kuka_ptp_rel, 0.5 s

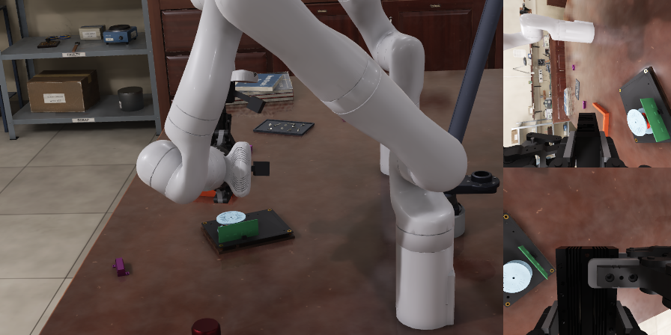R joints 30 33 -23 85 2 48 121, 431 114 974, 4 32 -95, 16 93 32, 50. L joints -32 44 -23 116 -52 69 61, 391 150 969, -16 -93 -34, 4 33 -94, 21. Camera 175 1571 1524, 12 -92 -36, -99 -10 -7

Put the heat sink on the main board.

R: PTP_REL {A1 -0.03, A2 0.01, A3 -0.02, A4 0.07, A5 0.01, A6 -0.10, A7 0.03}
R: GRIP(39.7)
L: PTP_REL {A1 0.07, A2 0.00, A3 0.04, A4 -0.03, A5 0.04, A6 -0.04, A7 -0.11}
L: GRIP(35.9)
